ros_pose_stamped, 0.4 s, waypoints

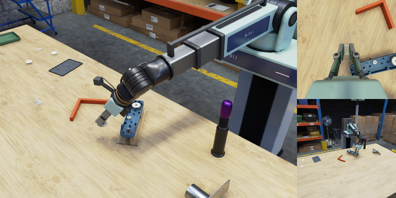R 702 -240 102, 23 -56 -80, -93 -36 -1, 15. Base. Camera 1169 420 753, -59 -56 -58, -69 73 0
pose: {position: {x: 0.7023, y: -0.2398, z: 0.1021}, orientation: {x: 0.781, y: -0.538, z: 0.265, w: 0.175}}
gripper: {position: 0.0148}
base: {forward: 0.0000, left: 0.0000, turn_left: 0.000}

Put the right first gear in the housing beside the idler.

pose: {position: {x: 0.6125, y: -0.2147, z: 0.1036}, orientation: {x: 0.648, y: -0.678, z: 0.250, w: 0.242}}
gripper: {position: 0.0092}
